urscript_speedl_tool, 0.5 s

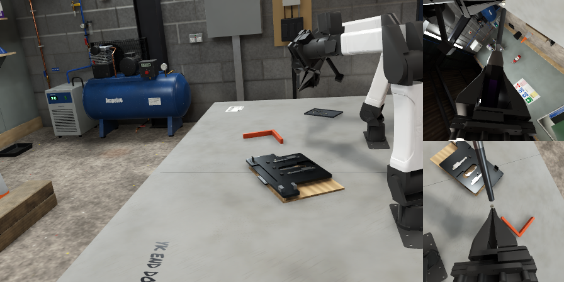R 284 320 1440, -52 72 -46, -83 -31 46, 2. L 260 216 1342, -51 15 84, -69 51 -51, 30. Camera 540, -3 32 95, 100 10 0

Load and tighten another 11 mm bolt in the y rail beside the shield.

speedl(in_tool([0.005, 0.001, 0.002, 0.00, 0.02, 0.05]), a=5) # right
rq_move(255) # right
speedl(in_tool([0.001, 0.000, 0.000, 0.00, 0.00, 0.00]), a=5) # left
rq_move(188) # left
